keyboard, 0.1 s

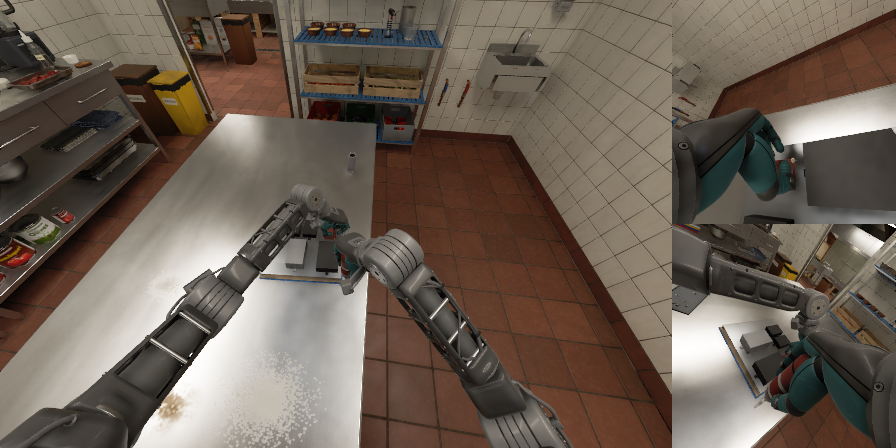R 27 515 261, -2 100 -2, -45 1 89, 27, tips 15 24 124, 23 65 125, 5 66 126, -10 43 55. L -7 673 469, -13 99 -5, -93 -13 -34, 6, tips 17 -32 106, 18 -63 108, 6 -43 74, -10 -40 66. Base. Head 19 52. Camera 1486, 0 79 61, 100 0 0

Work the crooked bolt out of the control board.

R> x15 L> f4 s1
